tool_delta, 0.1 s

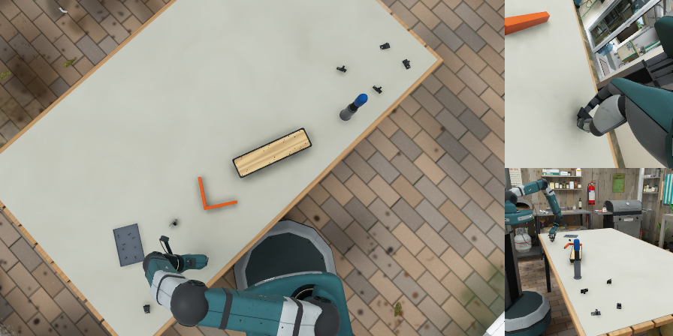R -195 1364 -204, 0 99 -15, 100 -1 -3, 7, tips 15 31 124, 16 61 125, 7 44 65. Base. Camera 1386, 1 99 11, 100 -1 0

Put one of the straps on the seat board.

R499499493499498498493t501510497i502492498m500501498
